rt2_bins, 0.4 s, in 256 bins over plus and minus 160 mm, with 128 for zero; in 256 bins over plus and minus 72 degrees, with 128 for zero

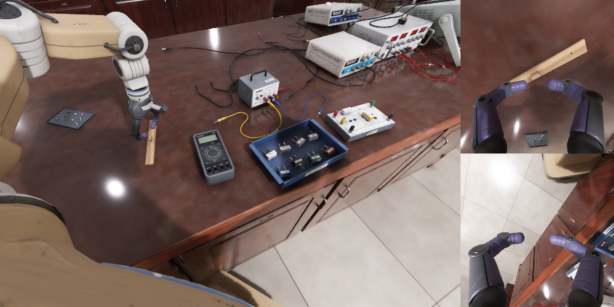R 414 -366 237, 0 0 -100, 17 99 0, 39, tips 0 -28 130, 0 27 131. L 404 510 44, -7 9 -99, -98 -18 5, 30, tips 0 23 130, 0 -23 130. Base. Head 28 50. Camera 97 37 529, 56 30 -77, 47 -88 0

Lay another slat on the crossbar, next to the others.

0 128 128 128 128 128 128 177 128 128 128 128 128 128 130 132 124 121 122 168 194 128 128 128 128 128 128 128 128 128 128 128
